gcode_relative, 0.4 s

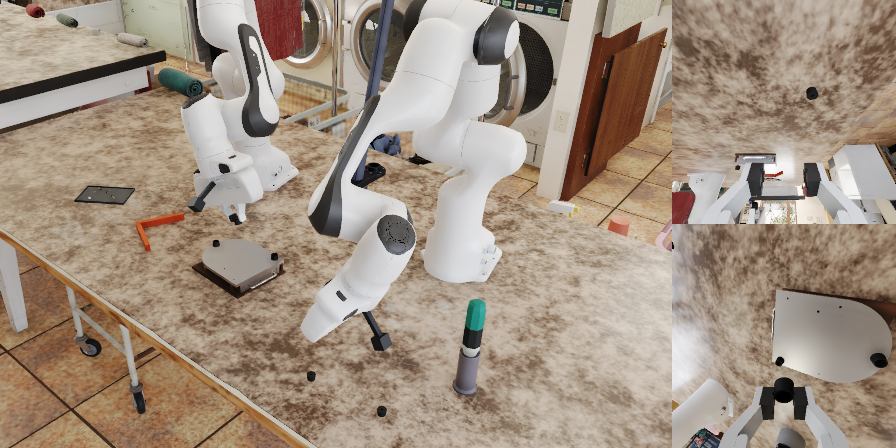R 432 -18 162, -1 38 -92, 3 -92 -38, 15. L 545 378 126, 0 -45 -89, 100 -3 1, 34. Camera 1308 1005 924, -67 -55 -51, -64 77 2

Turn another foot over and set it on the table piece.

T1 G91 G1 X-13.0 Y-2.3 Z-10.9 A-15.4 B-0.4 C0.6 S0.0
T2 G91 G1 X14.0 Y71.6 Z-19.9 A16.2 B0.2 C-0.3 S33.4
